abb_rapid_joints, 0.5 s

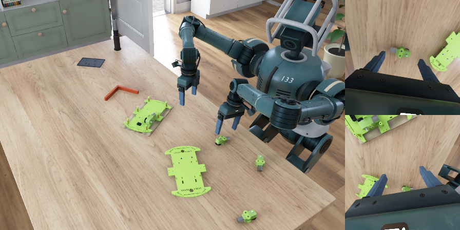R joints 123 55 -109 116 -70 90 125, 389 -228 164, 0 1 -100, -92 -39 0, 88. L joints 107 6 -100 117 -90 79 -159, 319 -41 81, 20 -1 -98, 98 1 20, 88. Torso joints 253. Base. Camera 1114 763 1017, -43 -66 -61, -84 54 0
T_ROB_R: MoveAbsJ [122.6,55.4,-108.7,116.4,-69.9,89.9,125.2], vmax, fine, tool0;
T_ROB_R: g_MoveTo 88.0;
T_ROB_L: MoveAbsJ [107.1,6.4,-99.8,117.3,-89.6,79.1,-159.0], vmax, fine, tool0;
T_ROB_L: g_MoveTo 88.4;
Set_torso [252.8];
Set_base [0.0,0.0,0.0];

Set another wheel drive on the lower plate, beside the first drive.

T_ROB_L: MoveAbsJ [105.7,5.2,-101.4,117.9,-92.1,77.9,-159.9], vmax, fine, tool0;
Set_base [0.0,0.1,0.0];
